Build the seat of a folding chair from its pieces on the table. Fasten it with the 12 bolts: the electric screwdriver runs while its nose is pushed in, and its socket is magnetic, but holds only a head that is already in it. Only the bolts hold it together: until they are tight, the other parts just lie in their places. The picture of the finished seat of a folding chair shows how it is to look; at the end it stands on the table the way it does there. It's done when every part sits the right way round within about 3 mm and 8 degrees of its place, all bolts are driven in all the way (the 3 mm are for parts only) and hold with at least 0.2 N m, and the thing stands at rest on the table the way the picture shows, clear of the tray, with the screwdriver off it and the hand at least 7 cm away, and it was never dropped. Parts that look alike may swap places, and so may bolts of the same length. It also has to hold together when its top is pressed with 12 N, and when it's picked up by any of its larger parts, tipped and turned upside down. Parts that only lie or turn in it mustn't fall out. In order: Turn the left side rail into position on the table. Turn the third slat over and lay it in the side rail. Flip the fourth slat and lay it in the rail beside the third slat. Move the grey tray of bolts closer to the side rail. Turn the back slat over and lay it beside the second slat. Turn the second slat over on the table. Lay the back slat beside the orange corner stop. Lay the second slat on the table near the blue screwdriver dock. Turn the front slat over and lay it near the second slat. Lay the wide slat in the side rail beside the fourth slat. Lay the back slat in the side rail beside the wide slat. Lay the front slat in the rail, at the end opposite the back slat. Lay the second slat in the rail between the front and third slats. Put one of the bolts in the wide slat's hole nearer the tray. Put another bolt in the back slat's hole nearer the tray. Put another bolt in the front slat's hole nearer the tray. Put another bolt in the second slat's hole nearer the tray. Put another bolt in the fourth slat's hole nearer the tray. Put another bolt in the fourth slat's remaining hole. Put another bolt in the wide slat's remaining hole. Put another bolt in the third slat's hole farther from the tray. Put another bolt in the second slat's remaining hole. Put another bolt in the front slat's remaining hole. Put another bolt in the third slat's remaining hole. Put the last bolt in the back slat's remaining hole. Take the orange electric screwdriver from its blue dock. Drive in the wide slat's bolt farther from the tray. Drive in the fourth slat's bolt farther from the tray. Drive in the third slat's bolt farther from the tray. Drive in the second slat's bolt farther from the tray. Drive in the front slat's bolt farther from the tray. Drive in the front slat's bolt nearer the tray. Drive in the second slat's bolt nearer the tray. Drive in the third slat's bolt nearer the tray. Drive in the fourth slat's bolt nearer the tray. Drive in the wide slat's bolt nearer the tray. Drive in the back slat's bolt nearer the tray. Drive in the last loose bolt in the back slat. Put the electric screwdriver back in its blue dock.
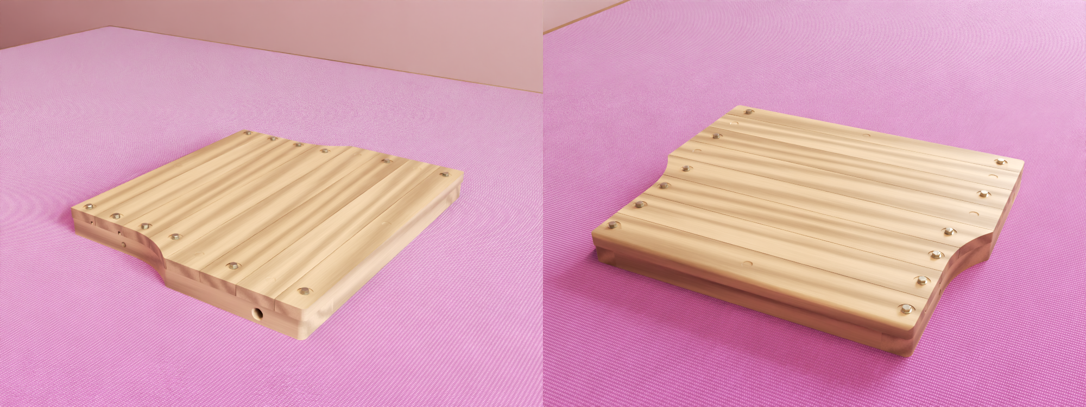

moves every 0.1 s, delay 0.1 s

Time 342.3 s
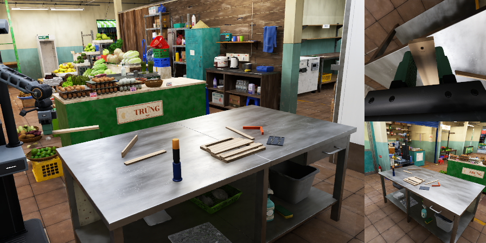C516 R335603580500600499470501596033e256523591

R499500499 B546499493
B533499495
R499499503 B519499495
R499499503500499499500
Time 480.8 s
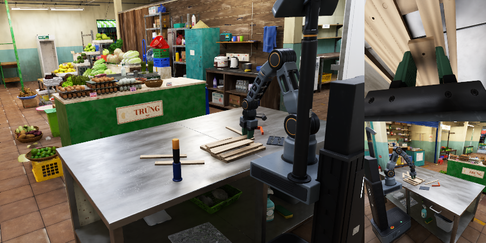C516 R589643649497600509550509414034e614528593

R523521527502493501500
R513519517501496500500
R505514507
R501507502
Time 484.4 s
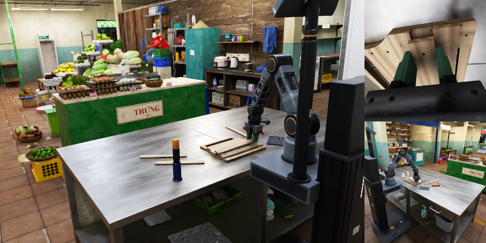C516 R597652659495599510556511418034e615535606

R502508502
R502505500
R501502498499500499500
R501502498496500497500
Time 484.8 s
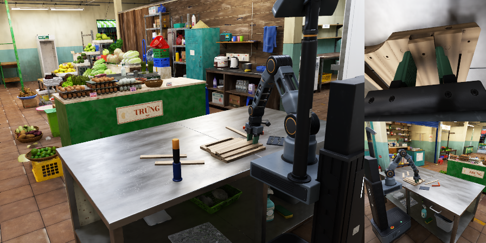C516 R598655660493599510556512418034e615536608

R500502499494499496500
R500503499495499496500
R500503499497500496500
hold
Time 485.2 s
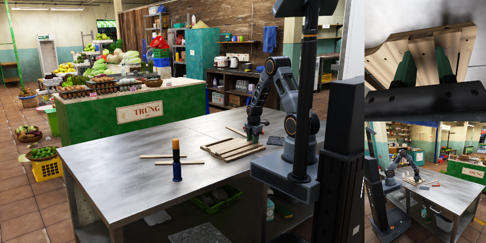C516 R598655660499600503557504418034e614538609

R500502500500500498500
hold
hold
hold
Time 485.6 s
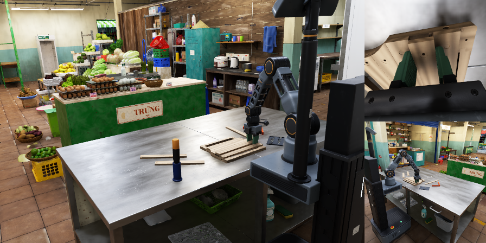C516 R598655660501600502557501418034e613538610

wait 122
R500501500
R500497500501500501500
R500494500503500502500
R499495501504500503500
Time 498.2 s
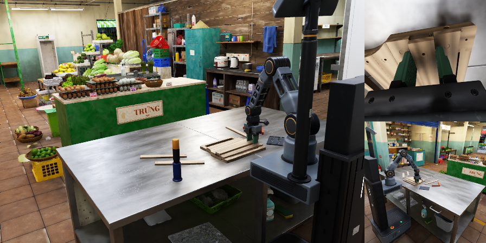C516 R598654660500600504557503418034e614538609

R499498502505500504500
R500500502504501504500
R500500500503500503500
R500500500
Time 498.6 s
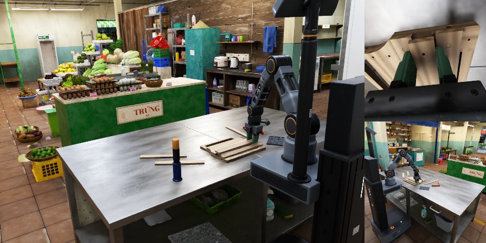C516 R598654660495599510556511418034e615536607

hold
hold
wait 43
R499501501500501500500
R499503501
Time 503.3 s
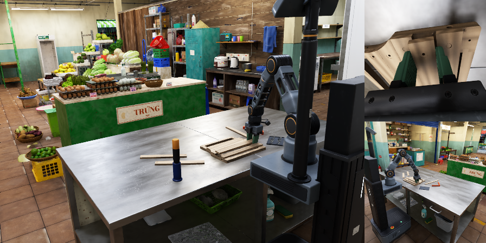C516 R598654660495599511556512418034e615536607

R500504501501500499500
R500503500
R500502500500500500500
hold
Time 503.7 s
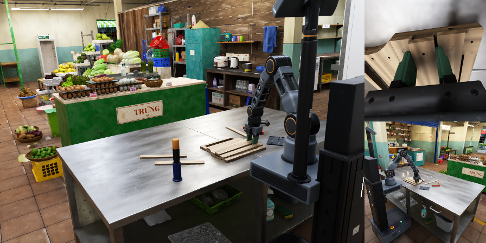C516 R597655661496599512556512418034e614537608

hold
hold
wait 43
R502501498
R502501496
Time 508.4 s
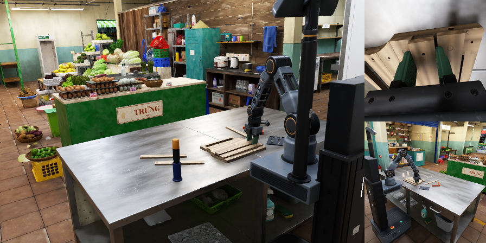C516 R598655661496599511556512418034e615537608

R502501496497500498500
R501502498495500496500
R501502500494500495500
R501501500495500496500
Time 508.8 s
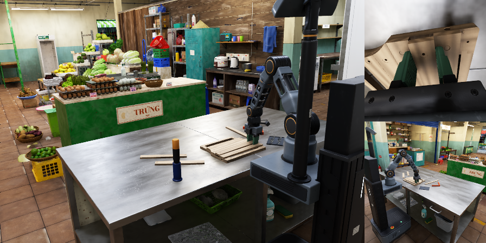C516 R598656660500600507556506417034e614537608

R500501500498499497500
hold
hold
R499500500
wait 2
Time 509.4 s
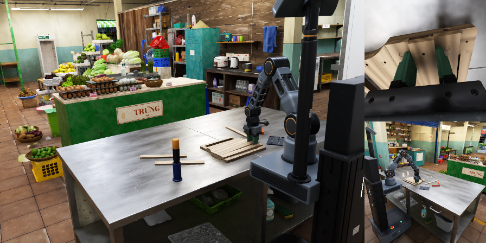C516 R598656660503600504556501417034e613538610

hold
hold
hold
hold
hold
R500500499500500500500
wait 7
R499501500500500499514
R499501500500500499508
hold
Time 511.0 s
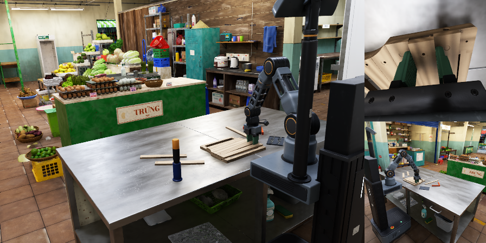C516 R598656660504600504556501417034e613538610

hold
R501499499
R500491500
R500483500
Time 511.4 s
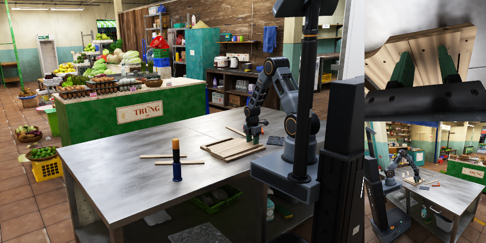C516 R598655660504600504556501417042e613538609

R500482500
R500487500
R500493500
hold
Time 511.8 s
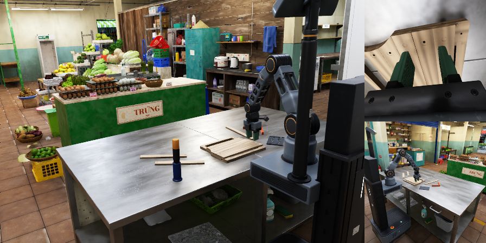C516 R598649660504600505556501417042e614535605

hold
hold
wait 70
R500498501500500500506
R500489503500504501500
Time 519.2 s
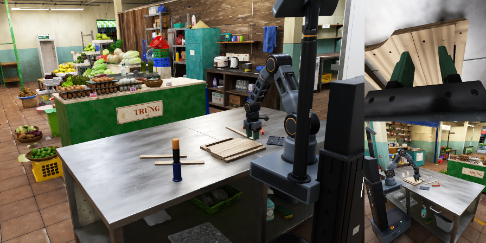C516 R598649660504600504556501417042e614535605

R501482507500510501500
R503487514499519500500
R505497519499527500500
R505504521499531501500
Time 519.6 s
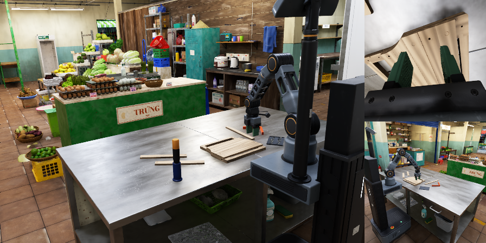C516 R599643664505600503538501407048e615534604

R505505521500532501500
R505505522500532501500
R505505522500532501500
R505505522500531501500
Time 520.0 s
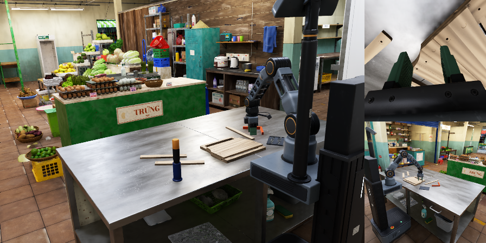C516 R601645674504600500490501400048e615539611

R505504521500531501500
R505504521501531501500
R504504521501531501500
R504505522501532501500
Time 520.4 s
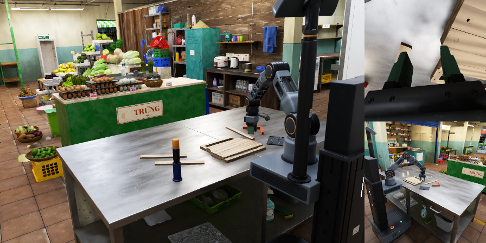C516 R603647683502600500446501416048e616545617

R505506521501531501500
R505506519501529501500
R504505516500525500500
R502508511500517500500
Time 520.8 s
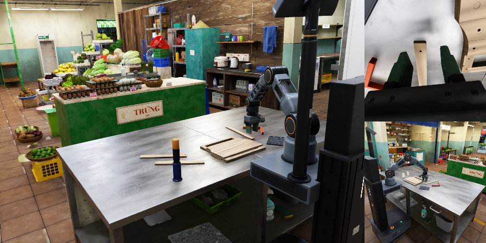C516 R605650692501600500415501448048e617551623

R501511505501508500500
R500507502501503500500
R500502500
R500500500
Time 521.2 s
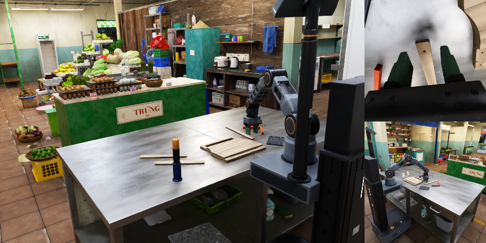C516 R605653694501600500409501459048e617554625

hold
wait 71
R500502501500500500490
R499508507
R497514512
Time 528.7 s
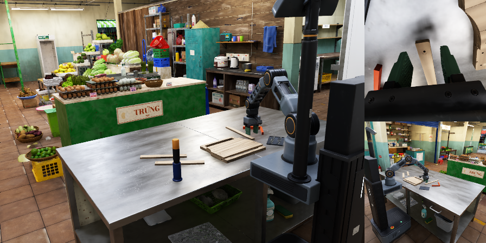C516 R605654694501600500409501458047e617555626

R497516513
R498515510
R499511505
R500507502
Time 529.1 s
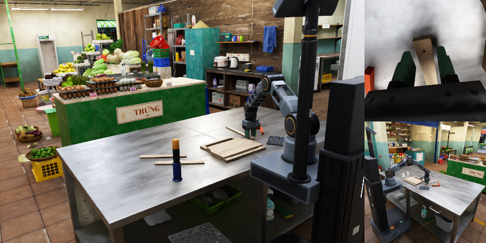C516 R604660699501600500409501458038e616562630

R500503500
hold
R500500500
hold
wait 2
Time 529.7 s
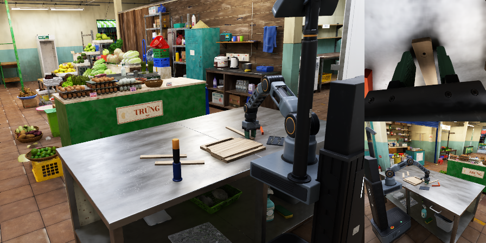C516 R604662699501600500409501458038e616563630

hold
R500500500500500500462
hold
hold
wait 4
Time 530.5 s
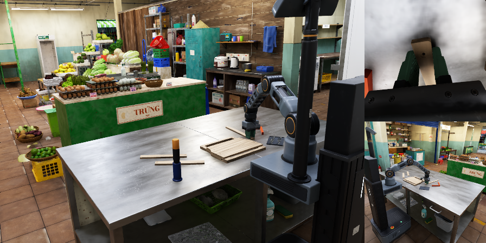C516 R604662699501600500409501458025e616563630

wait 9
R500499500
R500490499500499500500
R500479497500497500500
R500469490500490500500
R501464481500482500500
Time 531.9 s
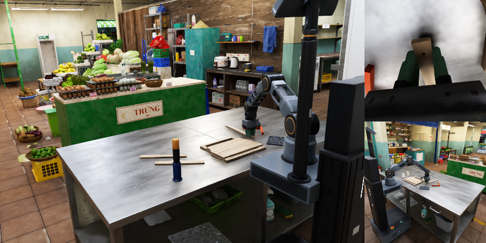C516 R604657699501600500410501457025e616560629

R502471473500476500500
R502483468499472500500
R501492467499470500500
R501494468500469500500
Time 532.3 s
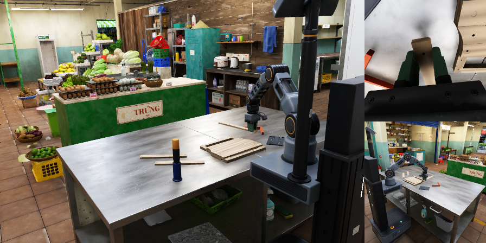C516 R605646688501600500430501429025e618547620

R501495468500469500500
R501496467500470500500
R502497467500470500500
R502498467500470500500
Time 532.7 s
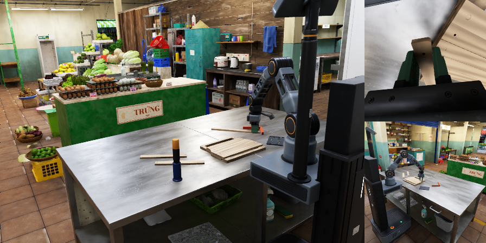C516 R605644674501600501469501405025e618538611

R502499467500470500500
R502501468500470500500
R502502469499470500500
R501502468499470500500
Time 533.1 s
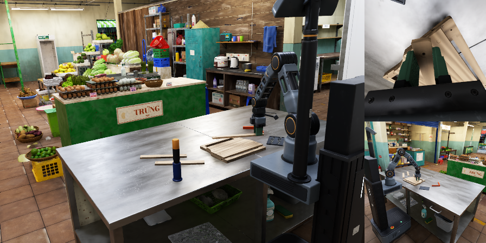C516 R607643660500600501514501401025e620532602

R500509471500474500500
R500518475500478500500
R501521485500486500500
R501518493
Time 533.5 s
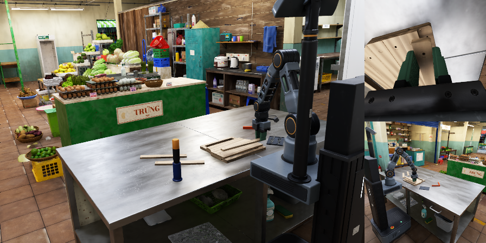C516 R607648647500600501552500415025e620529598

R501511498
hold
hold
hold
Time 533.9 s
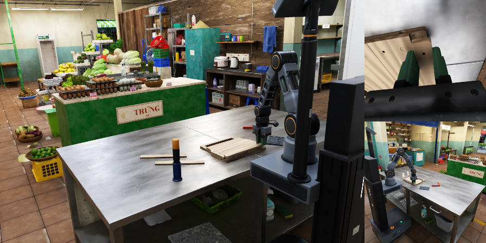C516 R608653645500600501556501417025e619531601

R500499500500499500500
hold
R500500500
hold
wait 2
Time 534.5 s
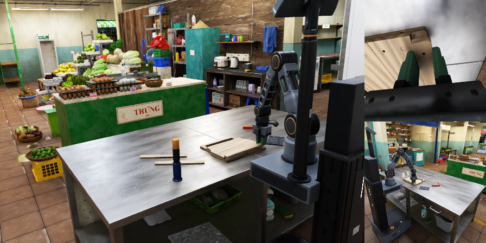C516 R608653645501600501557501418025e619531601

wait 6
R500501500
R500506501
R500510503
R499507503500501500500
R498503503
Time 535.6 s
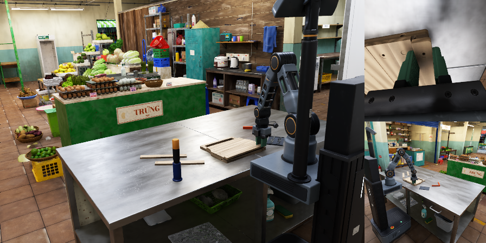C516 R607656646501600501557500418025e618532603

R499501502500500499500
hold
hold
hold
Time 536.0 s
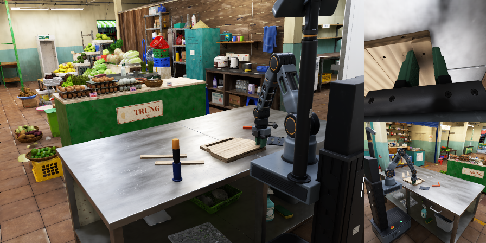C516 R607656647502600501556500417025e618533604

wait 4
R499500500501500500515
R499500500501500500508
hold
R500500500500500500500
R501497500
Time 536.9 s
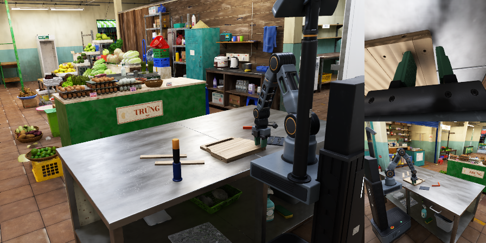C516 R607656647502600502556501417039e618533604

R501489500
R501483500
R501483500
R500487500
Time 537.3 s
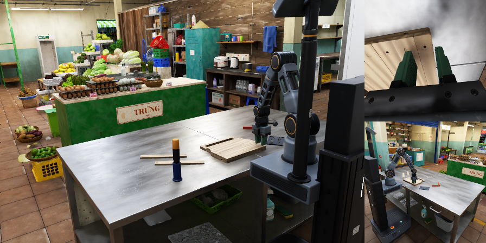C516 R607652647501600502556501417033e619531601

hold
hold
R500500500
hold
